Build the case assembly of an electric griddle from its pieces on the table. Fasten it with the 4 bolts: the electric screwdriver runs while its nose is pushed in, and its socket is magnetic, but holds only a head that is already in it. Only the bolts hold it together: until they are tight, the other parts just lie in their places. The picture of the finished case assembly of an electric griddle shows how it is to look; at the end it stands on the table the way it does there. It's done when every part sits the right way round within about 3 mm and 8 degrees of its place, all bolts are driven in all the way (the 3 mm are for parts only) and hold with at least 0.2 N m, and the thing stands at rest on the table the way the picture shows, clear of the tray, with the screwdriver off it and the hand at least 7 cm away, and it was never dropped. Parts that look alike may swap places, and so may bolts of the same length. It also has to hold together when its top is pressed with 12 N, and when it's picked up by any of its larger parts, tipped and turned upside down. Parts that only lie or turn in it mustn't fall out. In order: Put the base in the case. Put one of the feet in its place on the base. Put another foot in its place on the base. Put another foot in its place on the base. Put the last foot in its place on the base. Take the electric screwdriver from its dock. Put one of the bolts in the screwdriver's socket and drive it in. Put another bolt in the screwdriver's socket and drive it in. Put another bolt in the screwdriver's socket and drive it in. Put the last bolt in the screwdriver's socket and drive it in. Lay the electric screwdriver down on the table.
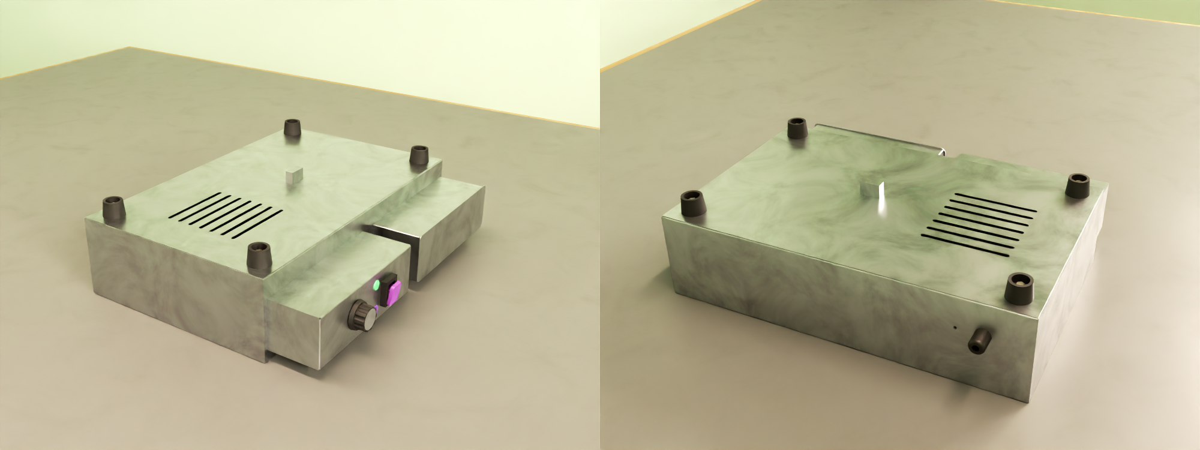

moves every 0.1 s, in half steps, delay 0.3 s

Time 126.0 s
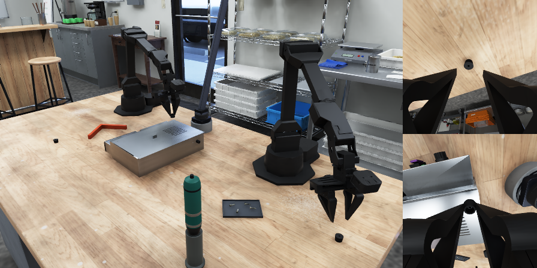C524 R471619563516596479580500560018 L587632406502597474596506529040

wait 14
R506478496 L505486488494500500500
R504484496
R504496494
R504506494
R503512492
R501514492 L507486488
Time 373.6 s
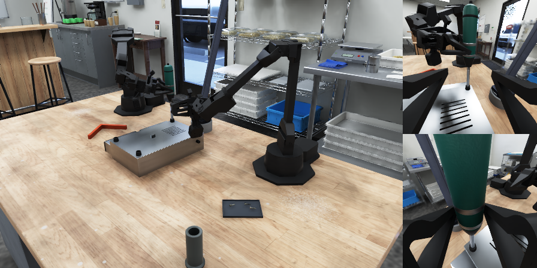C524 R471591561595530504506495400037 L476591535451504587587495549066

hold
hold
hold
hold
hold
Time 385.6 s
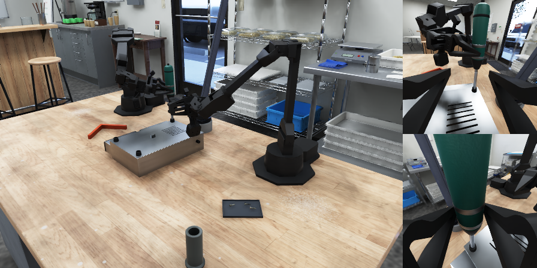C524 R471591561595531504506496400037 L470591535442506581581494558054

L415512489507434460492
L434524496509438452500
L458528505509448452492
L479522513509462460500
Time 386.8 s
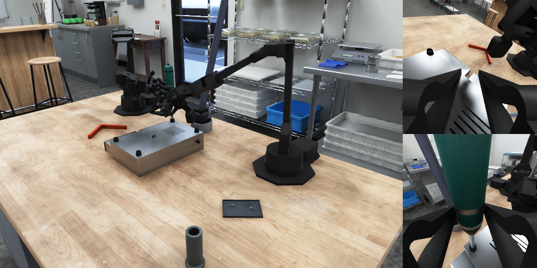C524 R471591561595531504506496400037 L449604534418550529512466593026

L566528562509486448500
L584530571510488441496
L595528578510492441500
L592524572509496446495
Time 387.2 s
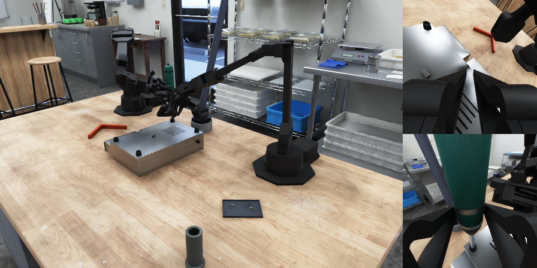C524 R471591561595531504506496400037 L456610538429567524496462593010

L571520557509498458500
L550518539508498472500
L527516522505498484500
L511510513
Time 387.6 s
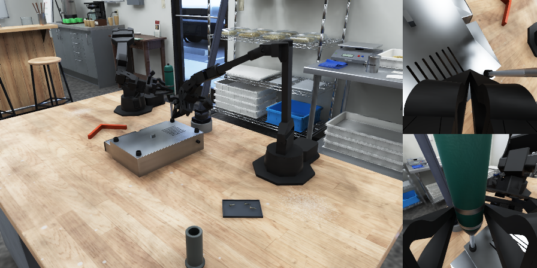C524 R471591561595531504506496400037 L471618549454585524479463591000

L506506506
hold
L502496504502500500500
hold
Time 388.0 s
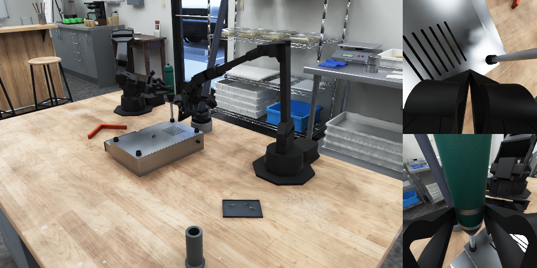C524 R471591561595531504506496400037 L476622552463589526475464590000

hold
hold
hold
hold
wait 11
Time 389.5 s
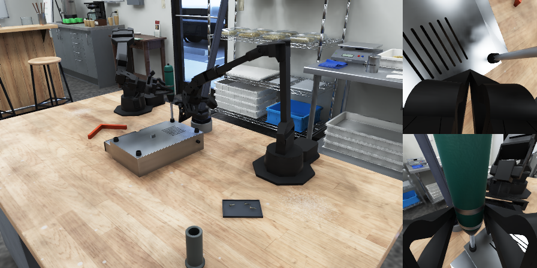C524 R471591561595530504506496400037 L476622552464590526474464590000

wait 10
L498494504
L496496504
L496500504500500500500
L494500504
L494500504500500500500
L492496503
L494496502500500500500
L496502500498500498500
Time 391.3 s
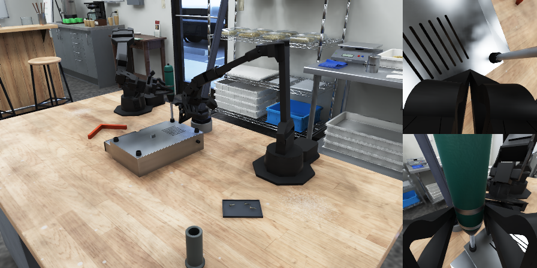C524 R471591561595530504506496400037 L476624552465590525474465590000

L498508498496500498500
L502512494496502496500
L505518492494500494500
L509526491495500492500
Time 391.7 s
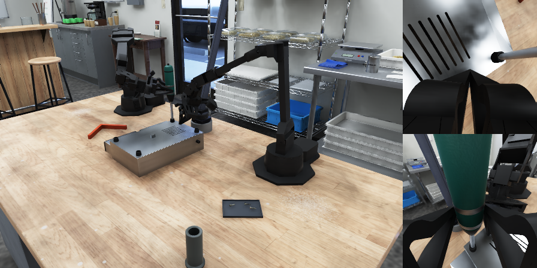C524 R471591561595530504506496400037 L477625552465591525474466590000

R504480496496500496500 L511528489
R504486498498500498500 L513528489495500492500
R504494498
R502502498500500500500
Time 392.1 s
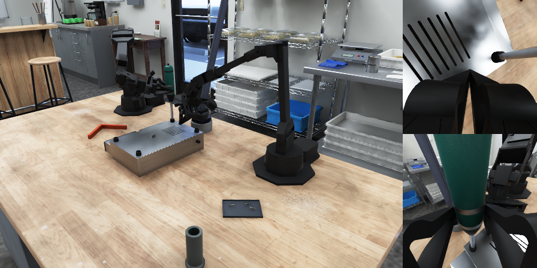C524 R471591561595530504506496400037 L477625552466591524474466591000

R502510500502500502500
R502516500
R502516502504500504500
R500516502
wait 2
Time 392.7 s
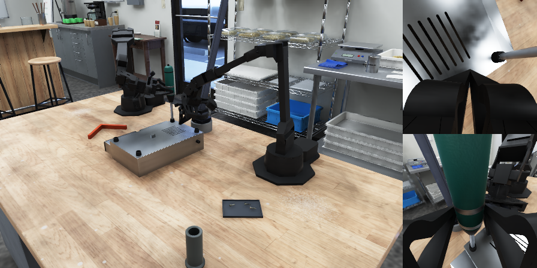C524 R471592561595531504506497400037 L477625552466591524474466591000

hold
R502514502
hold
R500514504
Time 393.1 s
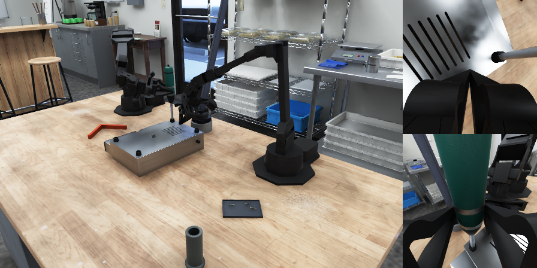C524 R471592561595531504505497400037 L477625552466591524474466591000

hold
R500514502
R500510502500500502500
R500500502
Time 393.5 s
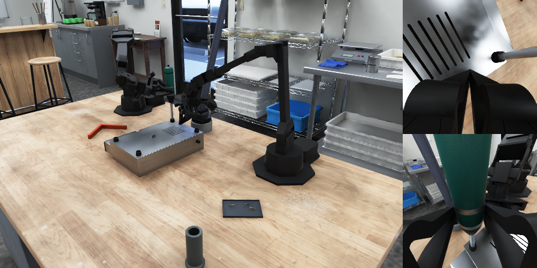C524 R471593561595531504505497400037 L477625552466591524474466591000

R500490502496500500500
R500480502494500498500
R500470504492500497500
R502462504490500495500
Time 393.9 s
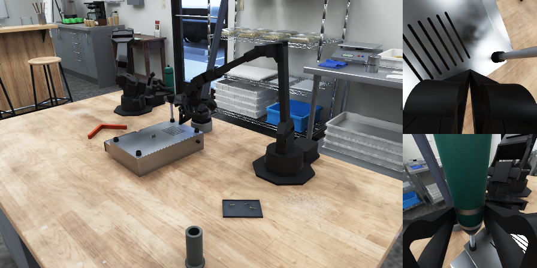C524 R471593561595531504505497400037 L477625552466591524474466591000

R502460504
R504462504490500495500
hold
hold
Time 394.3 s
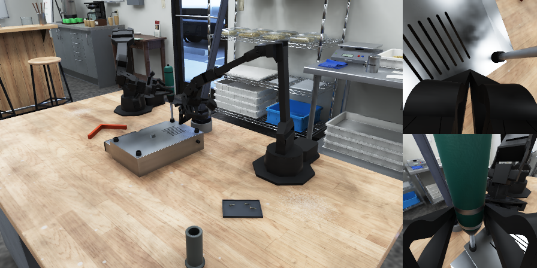C524 R471592561595530504505497400037 L477625552466591524474466591000

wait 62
R502468502492500495500
R502476502494500498500
R502486500496500498500
R500496500498500500500
R500506498500500502500
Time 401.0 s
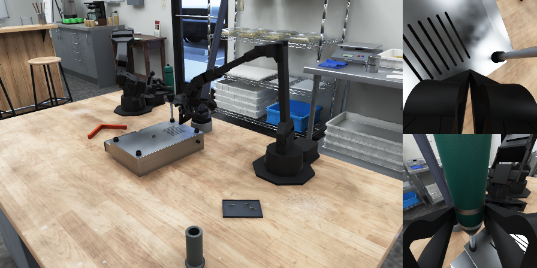C524 R471592561595530504505497400037 L477625552466591524474466591000

R500514498502500502500
R500518498
R500516498502500502500
hold
hold
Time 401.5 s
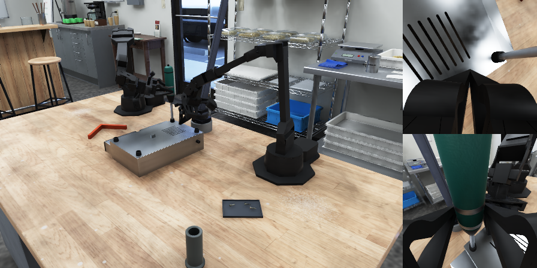C524 R471592561595530504505497400037 L477625552466591524474466591000

hold
hold
hold
R500510500
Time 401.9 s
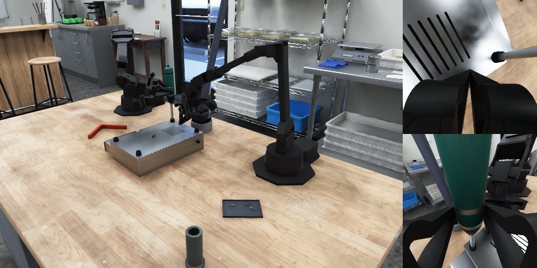C524 R471593560595530504505498400037 L477625552466591524474466591000

hold
hold
hold
hold
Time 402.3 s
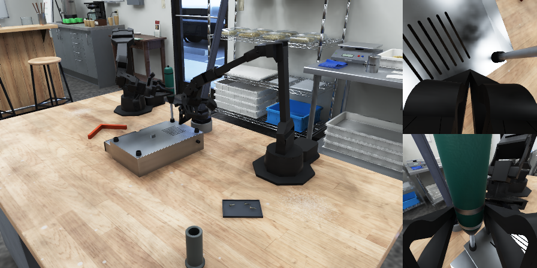C524 R471593560595530504505498400037 L477625552466591524474466591000

hold
R500508502500500504500
hold
hold
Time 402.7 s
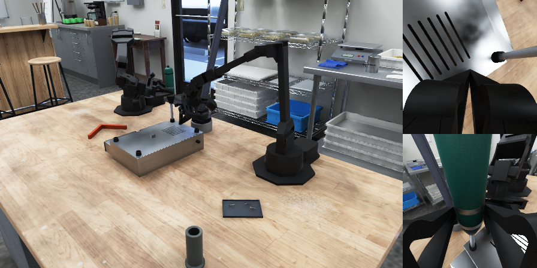C524 R471593560595530504505498400037 L477625552466591524474466591000

R500508502
hold
R500510502
hold
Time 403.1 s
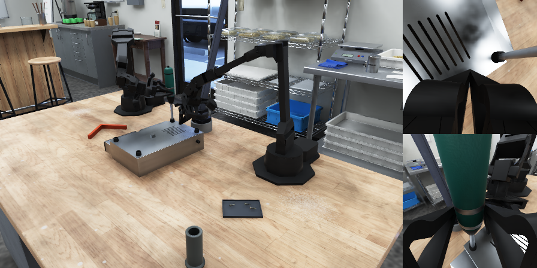C524 R471593560595530504504498400037 L477625552466591524474466591000

hold
hold
hold
hold
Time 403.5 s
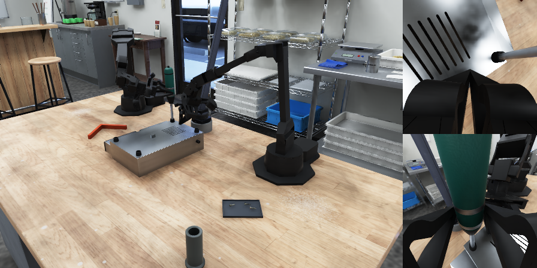C524 R471593560595531504504498400037 L477625552466591524474466591000

hold
hold
R500510502502498502500
hold
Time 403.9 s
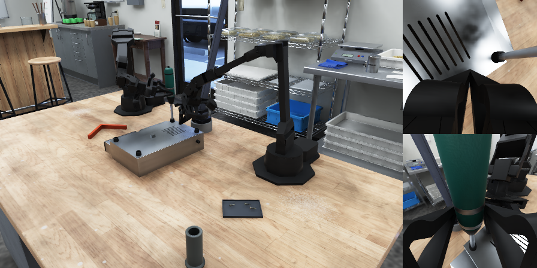C524 R471594560595531504504498400037 L477625552466591524474466591000

R500510500
R500510502
hold
R500510502
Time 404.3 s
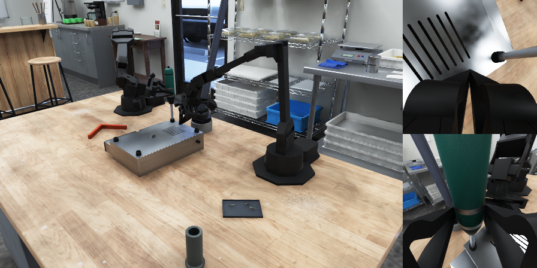C524 R471594560595530504504499400037 L477625552466591524474466591000

hold
hold
R500512500502500504500
hold
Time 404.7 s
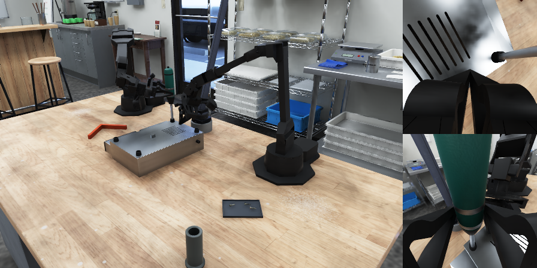C524 R471594560595530504505499400037 L477625552466591524474466591000

hold
hold
hold
R500512500
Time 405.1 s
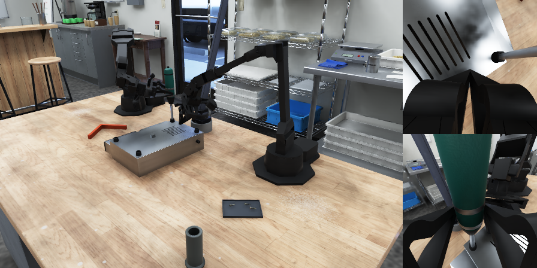C524 R471594560595530504505499400037 L477625552466591524474466591000

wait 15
R502508500
R502502502498500502500
R504492504496498502500
R504482504492498499500
R504472506490498497500
R504462506488498497500
R504460506488498495500
R504460506
hold
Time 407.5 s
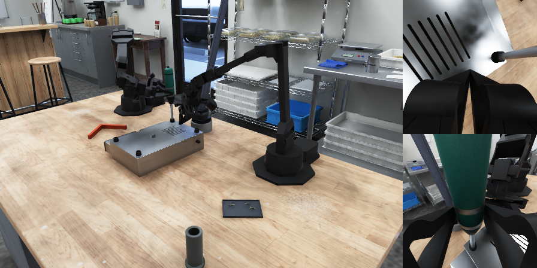C524 R471593560595530504505498400037 L477625552466591524474466591000

R504462504
R504462504488500495500
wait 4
R504462502490500495500
hold
hold
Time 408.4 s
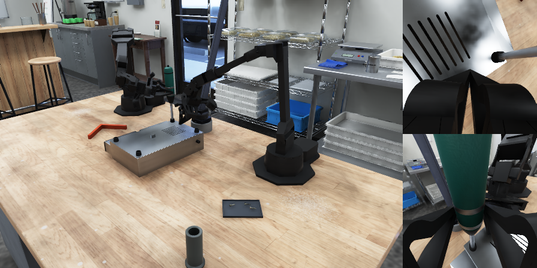C524 R471593561595530504505497400037 L477625552466591524474466591000

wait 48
R504470502492500497500
R504480500494500498500
R502488500498500500500
R502498498500500500500
R500508498502500502500
R500518498504500504500
R500518498504500504500
hold
hold
hold
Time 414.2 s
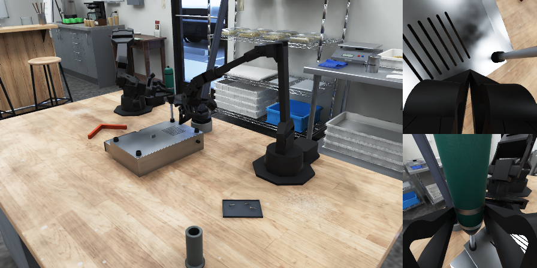C524 R471594561595530504505498400037 L477625552466591524474466591000

hold
hold
hold
hold
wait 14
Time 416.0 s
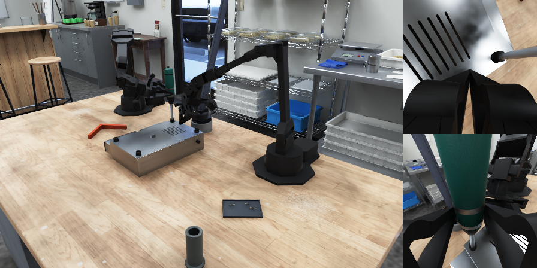C524 R471594560595530504504498400037 L477625552466591524474466591000

hold
hold
hold
hold
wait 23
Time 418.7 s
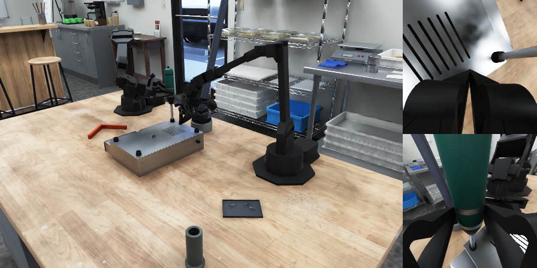C524 R471594560595530504504498400037 L477625552466591524474466591000

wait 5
R498516500
R498518500
R498522500504500506500
R498526500
R498528500
R498530500503498508500
hold
hold
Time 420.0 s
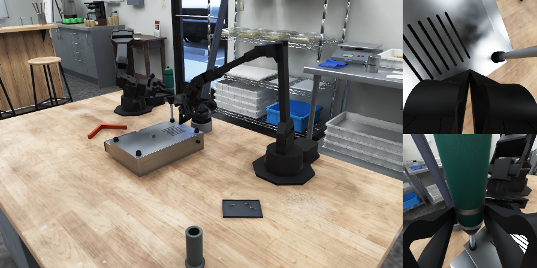C524 R471594560595530504504499400037 L477625552466591524474466591000

hold
hold
hold
hold
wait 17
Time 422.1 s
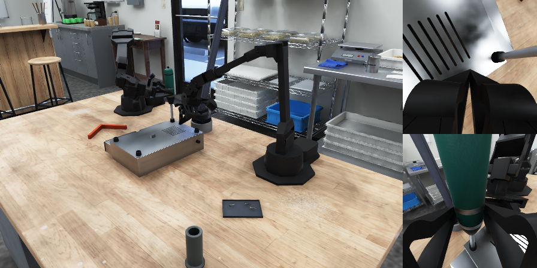C524 R471594560595530504504499400037 L477625552466591524474466591000

hold
hold
hold
hold
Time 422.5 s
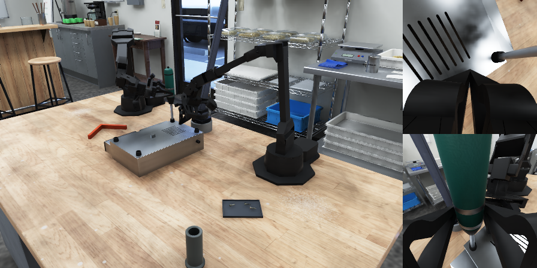C524 R471594560595530504504499400037 L477625552466591524474466591000

R498524502
R498516504498498506500
R500506504496498504500
R500496504494498504500
R500488506492498501500
R500478506490498499500
R502470506488498497500
R504462506488498497500
R504462506488500495500
hold
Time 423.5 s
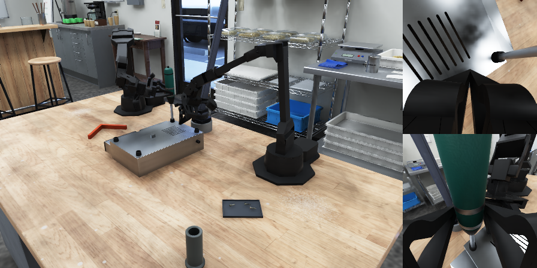C524 R471593560595530504505499400037 L477625552466591524474466591000

hold
R504464504490500495500
hold
hold
